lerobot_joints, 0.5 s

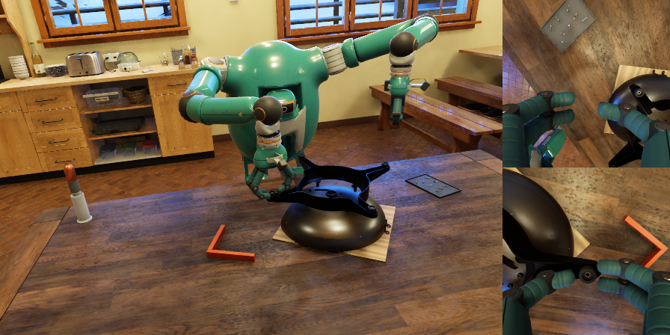R joints 93 38 -57 64 78 -97 118, 609 -137 143, 0 0 -100, 26 -97 0, 24, tips 0 -21 129, 12 20 131, -12 20 130. L joints 114 88 -88 113 -73 85 18, 440 299 243, -1 0 -100, 87 -50 0, 25, tips 0 22 129, 12 -21 131, -12 -20 131. Torso joints 442. Base. Camera 1452 -291 614, -91 11 -41, 15 99 -8
{"right_j1.pos": 92.7, "right_j2.pos": 38.4, "right_j3.pos": -57.2, "right_j4.pos": 63.8, "right_j5.pos": 77.5, "right_j6.pos": -96.9, "right_j7.pos": 117.6, "right_grip.pos": 19, "right_thumb_x.pos": 0.0, "right_thumb_y.pos": -21.4, "right_thumb_z.pos": 129.5, "right_index_x.pos": 11.5, "right_index_y.pos": 20.0, "right_index_z.pos": 130.6, "right_middle_x.pos": -11.5, "right_middle_y.pos": 20.3, "right_middle_z.pos": 130.4, "left_j1.pos": 114.3, "left_j2.pos": 88.1, "left_j3.pos": -87.9, "left_j4.pos": 112.7, "left_j5.pos": -73.1, "left_j6.pos": 85.2, "left_j7.pos": 17.7, "left_grip.pos": 20, "left_thumb_x.pos": 0.0, "left_thumb_y.pos": 21.6, "left_thumb_z.pos": 129.4, "left_index_x.pos": 11.5, "left_index_y.pos": -20.5, "left_index_z.pos": 130.6, "left_middle_x.pos": -11.5, "left_middle_y.pos": -20.5, "left_middle_z.pos": 130.6, "t1.pos": 442.3, "forward.pos": 0.0, "left.pos": 0.0, "turn_left.pos": 0.0}

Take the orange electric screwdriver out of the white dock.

{"right_j1.pos": 92.7, "right_j2.pos": 47.7, "right_j3.pos": -55.1, "right_j4.pos": 74.0, "right_j5.pos": 81.7, "right_j6.pos": -100.9, "right_j7.pos": 126.3, "right_grip.pos": 27, "right_thumb_x.pos": 0.0, "right_thumb_y.pos": -25.7, "right_thumb_z.pos": 129.4, "right_index_x.pos": 11.5, "right_index_y.pos": 24.5, "right_index_z.pos": 130.6, "right_middle_x.pos": -11.5, "right_middle_y.pos": 24.5, "right_middle_z.pos": 130.4, "left_j1.pos": 114.4, "left_j2.pos": 88.1, "left_j3.pos": -87.8, "left_j4.pos": 112.7, "left_j5.pos": -73.1, "left_j6.pos": 85.3, "left_j7.pos": 17.7, "left_grip.pos": 20, "left_thumb_x.pos": 0.0, "left_thumb_y.pos": 21.3, "left_thumb_z.pos": 129.5, "left_index_x.pos": 11.5, "left_index_y.pos": -20.1, "left_index_z.pos": 130.5, "left_middle_x.pos": -11.5, "left_middle_y.pos": -20.1, "left_middle_z.pos": 130.5, "t1.pos": 442.1, "forward.pos": 0.1, "left.pos": 0.0, "turn_left.pos": 0.0}
